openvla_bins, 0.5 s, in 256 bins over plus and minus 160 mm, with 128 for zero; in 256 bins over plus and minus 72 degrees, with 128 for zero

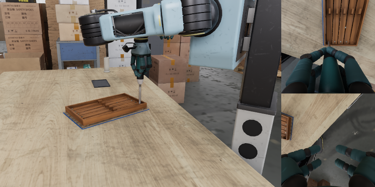R 141 -289 1269, -1 95 32, 50 -27 82, 30, tips 19 -23 109, 19 23 109, -19 23 109, -19 -23 109. L 2 -90 1013, 1 95 33, -62 -25 74, 0, tips 22 3 128, 19 -8 132, -19 0 128, -19 10 133. Base. Camera 411, 2 -95 -32

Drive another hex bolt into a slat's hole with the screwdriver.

128 128 128 128 128 128 69 128 128 128 128 128 128 128 128 128 128 128 128 128 132 129 128 128 128 0 128 128 128 128 128 128 128 128 128 128 128 128 128 128 128
